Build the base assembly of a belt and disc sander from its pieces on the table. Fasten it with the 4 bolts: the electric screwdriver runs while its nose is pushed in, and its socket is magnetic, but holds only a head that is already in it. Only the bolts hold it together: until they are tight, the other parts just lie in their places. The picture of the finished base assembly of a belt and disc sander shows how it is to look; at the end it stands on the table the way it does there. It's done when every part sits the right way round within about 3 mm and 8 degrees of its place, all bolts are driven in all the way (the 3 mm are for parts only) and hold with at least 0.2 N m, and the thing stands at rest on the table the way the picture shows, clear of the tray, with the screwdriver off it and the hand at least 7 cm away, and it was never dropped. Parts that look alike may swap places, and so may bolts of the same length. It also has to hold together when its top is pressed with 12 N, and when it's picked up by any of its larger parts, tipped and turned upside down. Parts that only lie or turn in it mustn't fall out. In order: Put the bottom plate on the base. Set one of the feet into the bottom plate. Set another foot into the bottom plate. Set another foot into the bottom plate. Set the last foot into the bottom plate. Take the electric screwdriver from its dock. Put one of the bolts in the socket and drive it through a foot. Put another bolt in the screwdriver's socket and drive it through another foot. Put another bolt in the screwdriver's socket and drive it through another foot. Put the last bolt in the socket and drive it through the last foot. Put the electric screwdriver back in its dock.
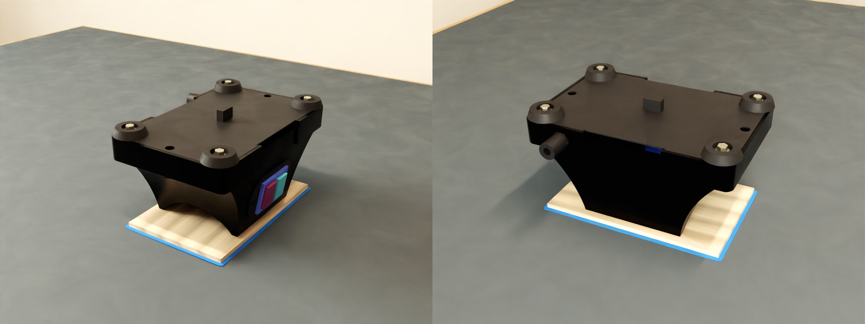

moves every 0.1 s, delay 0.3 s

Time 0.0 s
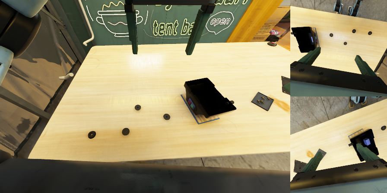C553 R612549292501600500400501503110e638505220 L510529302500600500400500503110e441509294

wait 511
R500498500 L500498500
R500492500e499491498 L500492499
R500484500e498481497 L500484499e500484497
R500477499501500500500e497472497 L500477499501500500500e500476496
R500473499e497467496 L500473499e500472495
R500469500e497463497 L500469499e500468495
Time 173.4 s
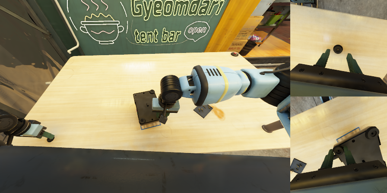C553 R521617304500600500400500504033e596546293 L368637283500600500400500503054e354534224

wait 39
R500502500500500500513
hold
hold
hold
R500500500
R502494501 L501506499
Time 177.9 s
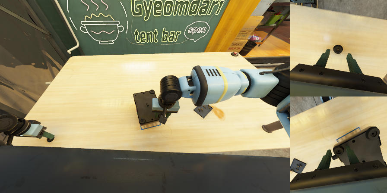C553 R521617304500600500400500504046e596546293 L368637283500600500400500503054e354534224

R505485502500500500525 L503514497
R516482506500498500500 L503515496
R531486510500497500500 L501510497
R543491514500495500500 L500506499
R549496516499493500500e535494478 L500504500
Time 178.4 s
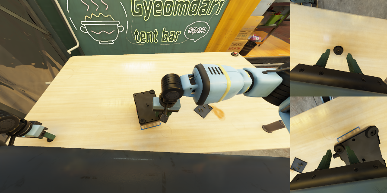C553 R522614305500600500400500504051e597545292 L368640283500600500400500503054e353536224

R550498518499493500500 L500503500
R549498519500493499500 L500501500500500500476
R548498518500493499500
R549499517500493500500e523497477
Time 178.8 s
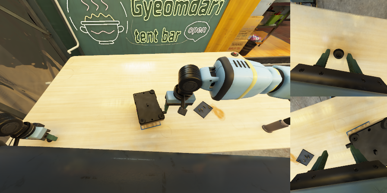C553 R539610310500600500400500496071e611542285 L368643282500600500400500503054e353537225

R550498517500493500500
R550497517500493499500
R549499515500493499500
R549499515500493500500
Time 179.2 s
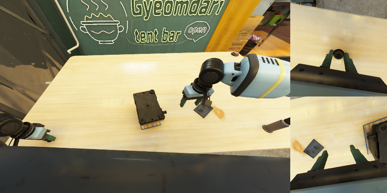C553 R563609319500600500401500485071e625541272 L368643282500600500400500503034e353537225

R546501515500493500500e510499486
R540505514501493500500
R532510512
R525516508500498499500
